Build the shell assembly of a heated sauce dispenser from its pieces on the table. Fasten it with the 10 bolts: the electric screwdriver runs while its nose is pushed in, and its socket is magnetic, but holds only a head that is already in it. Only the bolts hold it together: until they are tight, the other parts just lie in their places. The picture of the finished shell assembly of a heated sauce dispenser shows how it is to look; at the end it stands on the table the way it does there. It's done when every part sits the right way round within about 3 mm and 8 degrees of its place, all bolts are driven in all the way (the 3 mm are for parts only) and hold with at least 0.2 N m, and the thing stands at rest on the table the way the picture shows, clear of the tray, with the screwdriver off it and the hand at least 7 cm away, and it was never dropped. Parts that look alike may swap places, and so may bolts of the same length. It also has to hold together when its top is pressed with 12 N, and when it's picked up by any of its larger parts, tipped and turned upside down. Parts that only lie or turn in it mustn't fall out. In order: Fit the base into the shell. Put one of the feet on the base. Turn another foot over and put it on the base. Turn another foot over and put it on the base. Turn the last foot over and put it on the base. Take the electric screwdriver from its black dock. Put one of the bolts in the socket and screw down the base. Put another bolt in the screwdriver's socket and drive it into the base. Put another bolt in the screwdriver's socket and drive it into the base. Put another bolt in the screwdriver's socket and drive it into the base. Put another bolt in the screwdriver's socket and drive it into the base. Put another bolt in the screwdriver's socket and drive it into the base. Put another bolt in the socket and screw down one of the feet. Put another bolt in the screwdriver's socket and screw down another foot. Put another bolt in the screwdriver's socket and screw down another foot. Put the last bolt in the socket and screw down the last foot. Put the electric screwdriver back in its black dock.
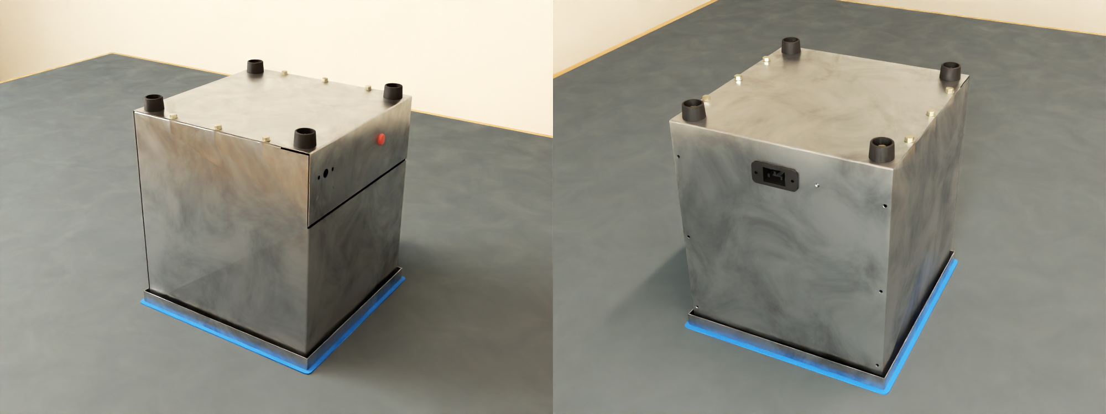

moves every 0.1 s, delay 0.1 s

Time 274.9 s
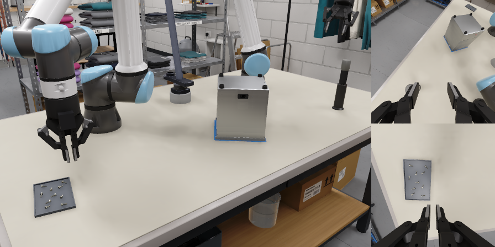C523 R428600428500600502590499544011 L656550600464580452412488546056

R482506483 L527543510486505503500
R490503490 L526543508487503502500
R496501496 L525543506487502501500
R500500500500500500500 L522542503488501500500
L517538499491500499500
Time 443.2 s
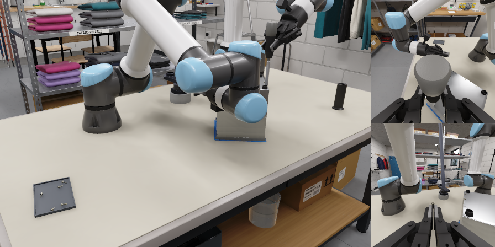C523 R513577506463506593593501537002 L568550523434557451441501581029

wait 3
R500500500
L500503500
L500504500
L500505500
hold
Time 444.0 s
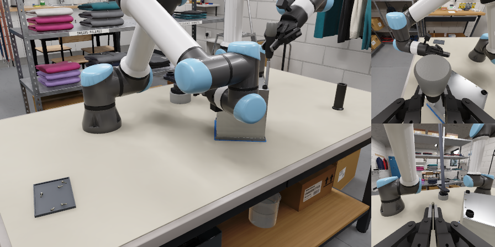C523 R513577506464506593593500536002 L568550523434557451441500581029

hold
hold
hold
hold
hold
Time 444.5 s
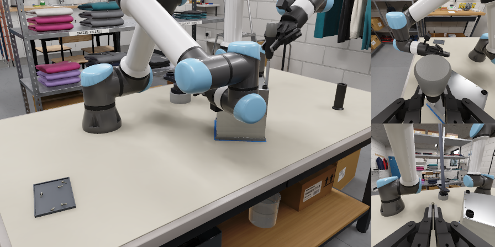C523 R513577506464506593593500536002 L568550523434557451441500581029

L500504500
hold
hold
L500503499
hold
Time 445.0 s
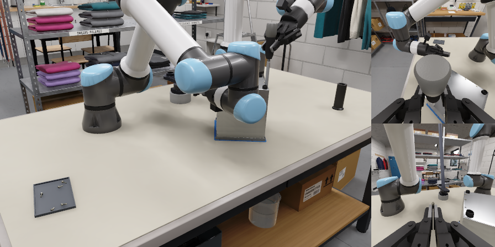C523 R513577506464506593593500536002 L569551523434557451441500581029

hold
hold
hold
hold
hold
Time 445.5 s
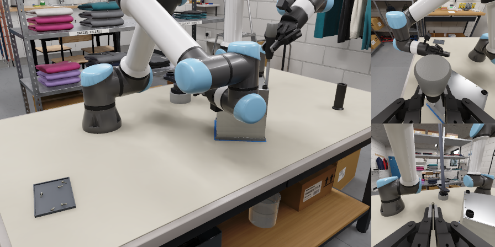C523 R513577506464506593593500536002 L569551522434557452441500581029

hold
hold
hold
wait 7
L500502500
L499494500
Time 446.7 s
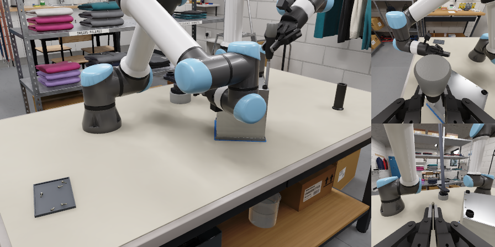C523 R513577506464506593593500536002 L569551522434557451441500581029

L497485499
L484478496
L469476493
L459480491
L456485489
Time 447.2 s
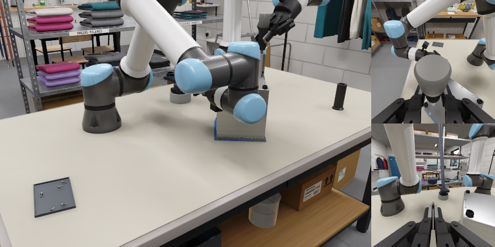C523 R513577506464506593593500536002 L559542520434558452441500581029

L456490487
L455491486
L454493487
L454494488
L455495489
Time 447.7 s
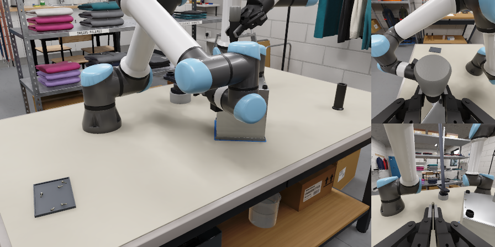C523 R513577506464506593593500536002 L535537514434558452441500581029

L458497490
L462499491
L468499493
L478502495
L487507497
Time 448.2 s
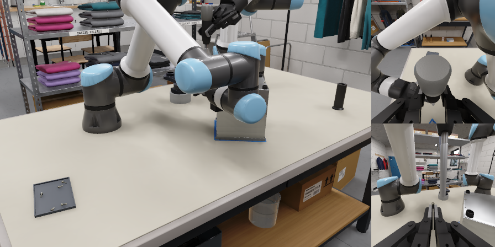C523 R513577506464506593593500536002 L514536509434558452441500581029

L494507499
L498505499
L500503499
L500503500
L500502500
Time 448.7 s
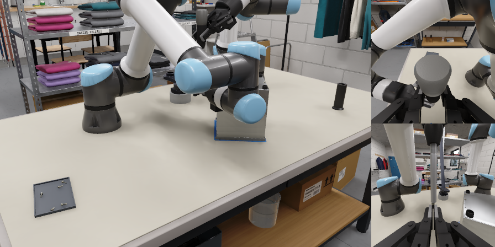C523 R513577506464506593593500536002 L512539508434557452441500581029

hold
L500501500
R500499500
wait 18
L500502500
L500503500
L500504500
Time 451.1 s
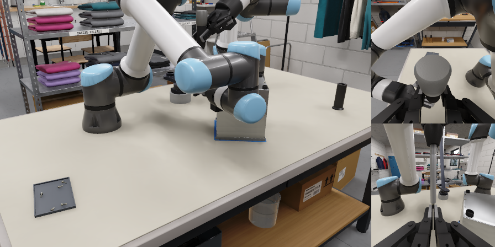C523 R513577506464506593593500536002 L512540508434557451441500581029

L500505499
L500505499
hold
hold
hold
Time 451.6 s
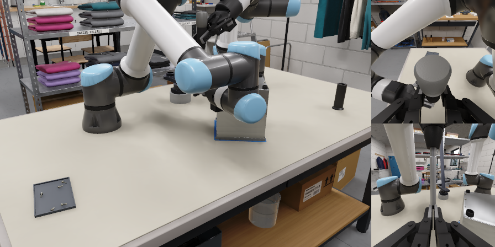C523 R513577506464506593593500536002 L512541508434557451441500581029

hold
L500500500
L500498500
hold
hold
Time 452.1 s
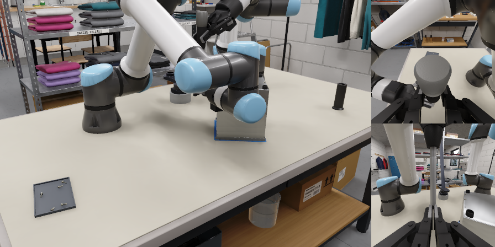C523 R513577506464506593593500536002 L512540508434557452441500581029

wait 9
R500500500500500500514
R500500500500500500504
L500499500
L500497500
hold
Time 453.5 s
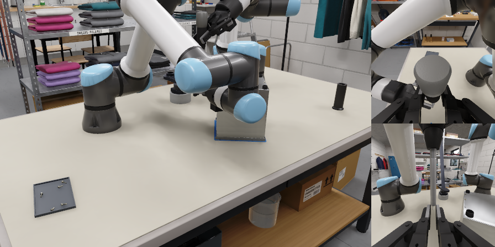C523 R513577506464506593593500536011 L512541508434558452441500581029

R500500500
R500500499 L500498500
R500503490500499499500 L501492501
R498506479499498498500 L504485504
R486511470498495494500 L513488514
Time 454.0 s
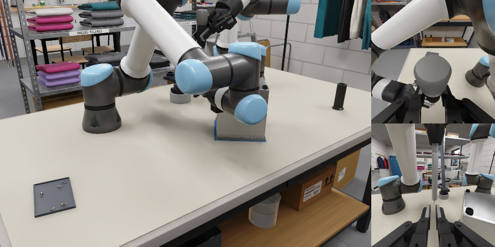C523 R513578503463506593593500537010 L512538509434557452441500581029

R473515466497491490500 L522498525
R467515467496489488500 L526505530
R467514471495488487500 L525510529
R470512476495487486500 L522513524
R471512478495487486500 L518513519
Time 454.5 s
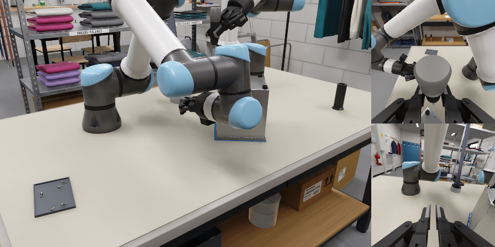C523 R498585487451521585584485552010 L524539522434557451441500581029

R474512479495487486500 L512513511
R476512478495487486500 L506511506
R478510478495487486500 L502507502
R479509479495487486500
R478509479494487486500
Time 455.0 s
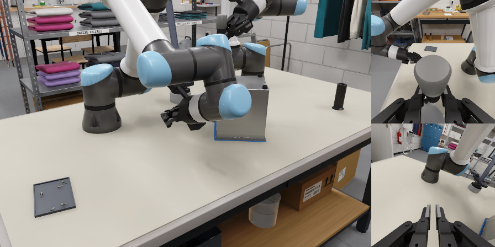C523 R485591475442541571564470570010 L529544526434557452441500581029

R478510479494487486500
R478509479495487486500
R477508479495487486500
R477508481494487486500
R478509482494488486500
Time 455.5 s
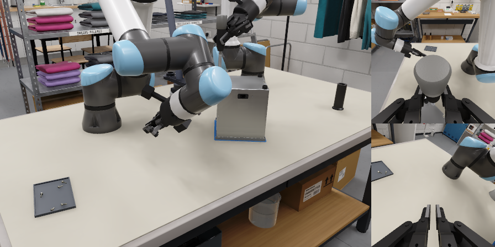C523 R473597464442561553539463584010 L529544526434557452441500581029

R478510481494487486500
R477511481495487486500
R477510480494487485500
R479510481494488486500
R479509481494488486500
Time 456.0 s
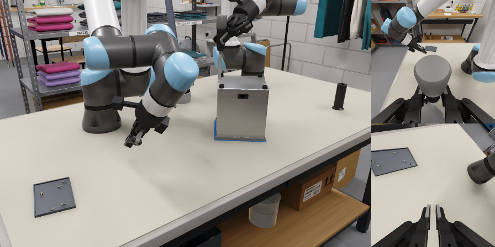C523 R461602454451580535509465593010 L529544526434557452441500581029

R478509479495487486500
R479509479495487486500
R477511479494487486500
R475511479494488486500
R475511480495488486500
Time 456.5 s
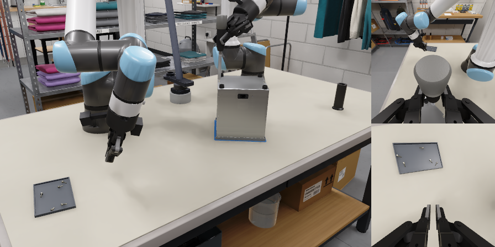C523 R448608443467593519480474595010 L529544526434557452441500581029

R474511478494488486500
R473512476494488486500
R472514474495488486500
R471517473495488487500
R471518474495490489500
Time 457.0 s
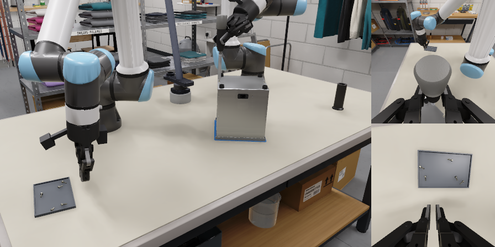C523 R434615430490599506456490589010 L529544526434557452441500581029

R475518478496493492500
R484516487
R494515495499499499500
R500509499
hold
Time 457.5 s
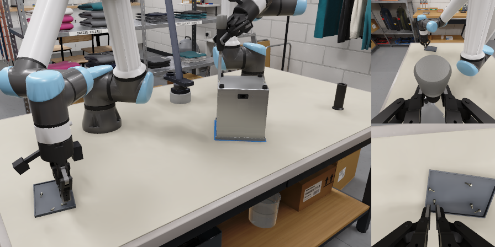C523 R425624422500600502448498585010 L528544526434557452441500581029

R500500500
hold
hold
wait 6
R500500500
hold
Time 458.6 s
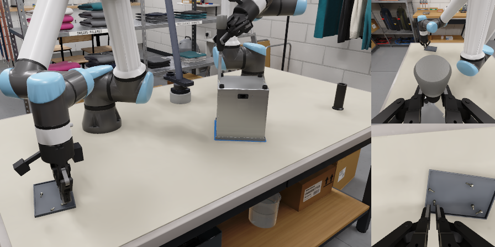C523 R425624422499600501448499585010 L529544526434557452441500581029

hold
hold
hold
hold
hold
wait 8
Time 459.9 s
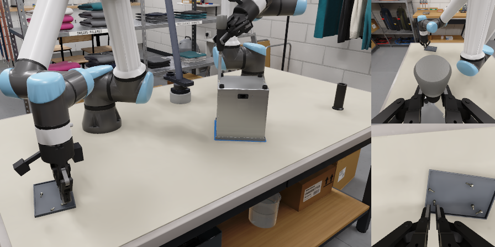C523 R425624422499600501448499585010 L529544526434557452441500581029

hold
hold
hold
hold
hold
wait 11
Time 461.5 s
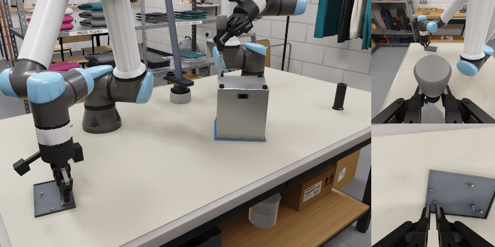C523 R425624422499600501448499585010 L529544526434557452441500581029

hold
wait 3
R500500500500500499503
R500502501500500499503 L500501501
R501503503500500500503 L501502501
R501504503500500501495 L501502501
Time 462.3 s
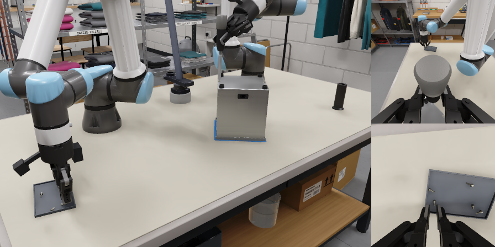C523 R425624422500600501448499585013 L529545526434557452441500581029

R501505502 L501502500
R500505501 L500502500
R500503500 L500502500
R500502500 L500502500
R500502500
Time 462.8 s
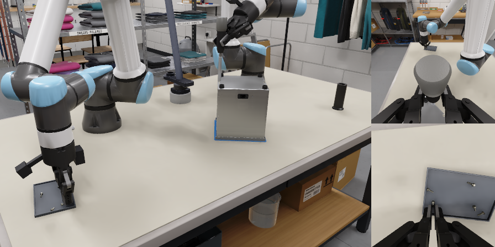C523 R425626423499600501448498585005 L529546526434557452441500581029

R499501500 L501501500
R498500499
L500500501
R499501499 L500501501
L500501500
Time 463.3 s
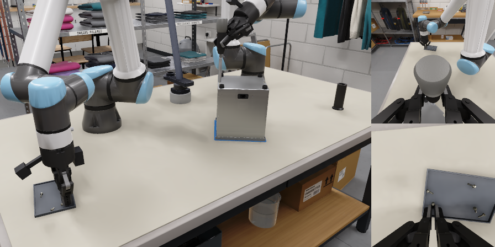C523 R425627423500600501448499585005 L529547526434557452441500581029

R500501501 L500501499
L500501499
hold
hold
hold
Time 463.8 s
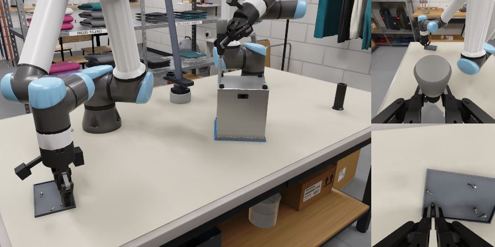C523 R424627423499600501448499585005 L529548526434557452441500581029

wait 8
R500500500500500499495
L500501500
R500501500500500500500 L501502499
L501503499
L501502500
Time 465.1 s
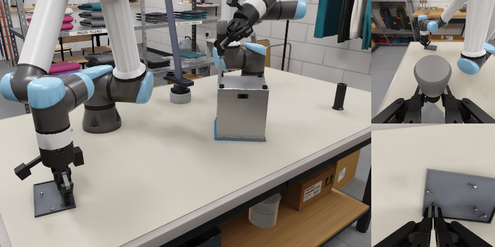C523 R425627423500600501448499585002 L529549526434557452441500581029

L499501502
L498501504
L500500504
L503500502
R500500500 L501500498
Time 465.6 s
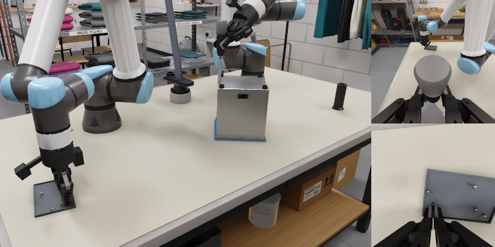C523 R425627423500600501448499585002 L529549527434556451441501581029

L498501496
R500499499 L498501498
R501496499 L500501501
R501486500 L501503502
R503477503500501501500 L500504501
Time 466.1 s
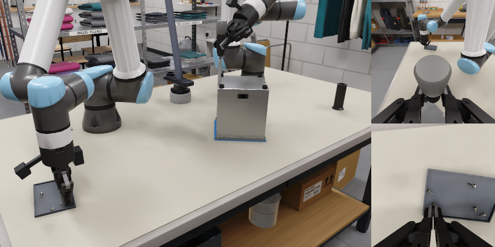C523 R425626423500600501448499585002 L529549526434557451441500581029

R515470513502505506500
R528470523504509510500 L501503500
R533474528505510513500 L501503501
R532481528505512514500
R529485525505512514500 L500503500
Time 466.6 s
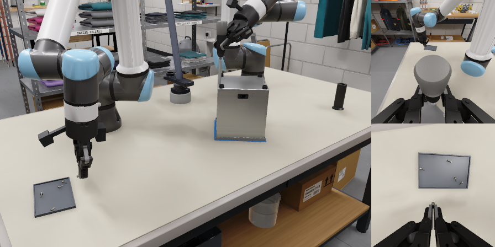C523 R436612433485599507460488591002 L529549527433556451441501581029

R528487523506512514500 L500503500
R527489522506512515500
R526490521506513515500
R524490520505513514500 L500503500
R523490520505512514500
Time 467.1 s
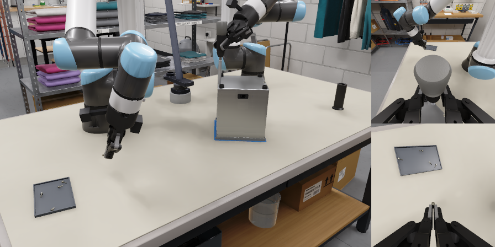C523 R451605444463590521487473595002 L529549527434557451441501581029

R524489520506512514500
R524490519506513514500 L500503500
R523491519506513514500
R522492519506513514500
R521492519506513514500
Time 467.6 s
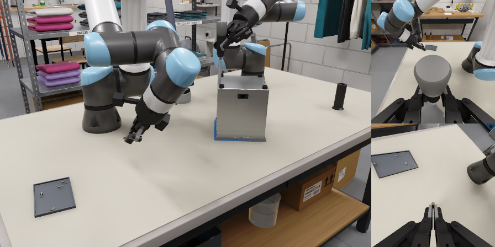C523 R463599455447576538516465592002 L529550527434557451441501581029

R521492519506513514500
R522491519506513515500
R522490518506513515500
R522490518506513514500
R522491519505513514500
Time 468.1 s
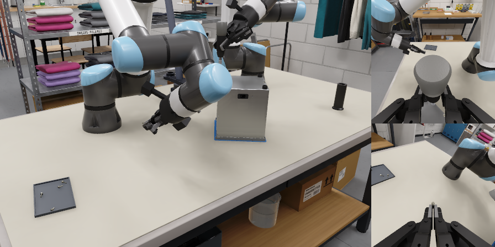C523 R475593465440557557545466582002 L529550527434557451441501581029

R523491521505513515500
R524490521506513514500
R526490521506513514500
R527491521506513514500
R528491522506513515500
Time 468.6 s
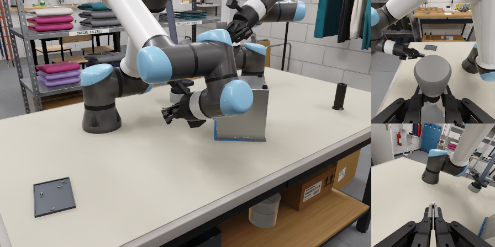C523 R488588476443536574570475567002 L529550527434557451441501581029

R529490523506514515500
R531489524505513514500
R533488527505513514500
R533488529505513514500
R533489532505513513500
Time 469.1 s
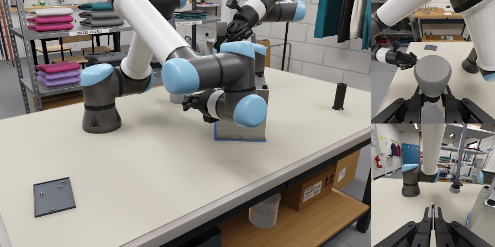C523 R504581489454516587587491548002 L529550527434557451441501581029

R525490533504510510500
R514493532503507506500
R504497527
R497500519
R496501509
